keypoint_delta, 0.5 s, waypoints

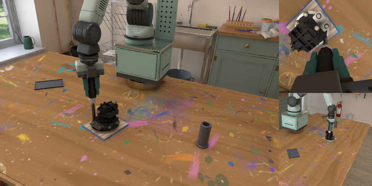R -171 395 747, 1 100 0, -93 1 -37, 30. Camera 545, 2 47 88, 100 -3 0

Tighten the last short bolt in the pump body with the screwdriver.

R500503500472501490528501512
